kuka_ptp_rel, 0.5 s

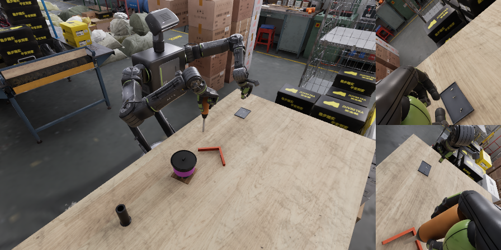R joints 85 40 -55 94 106 -90 -28, 463 -124 323, 0 -1 -100, 10 100 -1, 28, tips 14 26 124, 25 70 125, 6 68 125, -10 43 56, -22 42 51. L joints 109 44 -117 105 80 -105 145, 464 304 174, -1 -1 -100, -3 -100 1, 6, tips 18 -31 106, 18 -60 108, 6 -43 74, -10 -41 66, -21 -39 59. Torso joints 379. Base. Camera 939 -778 884, -51 57 -64, 75 66 -1

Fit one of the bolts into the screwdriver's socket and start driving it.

R: PTP_REL {A1 -3.65, A2 12.18, A3 4.14, A4 -2.78, A5 1.93, A6 -3.44, A7 -7.67}
R: GRIP(12.5)
L: PTP_REL {A1 2.02, A2 8.53, A3 -3.48, A4 9.31, A5 -11.97, A6 8.63, A7 -16.01}
L: GRIP(0.8)
L: SET_thumb({thumb_x -0.1, thumb_y -2.3, thumb_z -0.1})
L: SET_index({index_x -1.0, index_y -0.1, index_z 0.0})
L: SET_middle({middle_x 1.1, middle_y 0.2, middle_z -0.3})
L: SET_ring({ring_x 0.0, ring_y -0.1, ring_z 1.7})
L: SET_little({little_x 0.0, little_y 1.0, little_z -0.1})
SET_torso({t1 1.9})
